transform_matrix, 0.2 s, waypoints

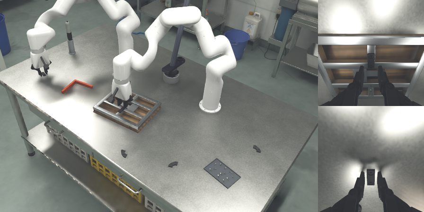R 501 -635 785, 0 0 -100, 97 -22 0, 28. L 439 2 848, 0 -1 -100, 14 -99 1, 31. Camera 1370 960 1989, -60 -46 -66, -63 78 3
right matrix: 0.223 0.975 0.000 0.501 0.975 -0.223 -0.001 -0.635 -0.001 0.000 -1.000 0.785; gripper: 0.028
left matrix: 0.990 0.143 -0.005 0.439 0.143 -0.990 -0.010 0.002 -0.006 0.010 -1.000 0.848; gripper: 0.031

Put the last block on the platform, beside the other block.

right matrix: 0.225 0.974 0.001 0.501 0.974 -0.225 -0.003 -0.635 -0.003 0.001 -1.000 0.786; gripper: 0.010
left matrix: 0.990 0.142 -0.005 0.423 0.142 -0.990 -0.008 -0.001 -0.006 0.007 -1.000 0.864
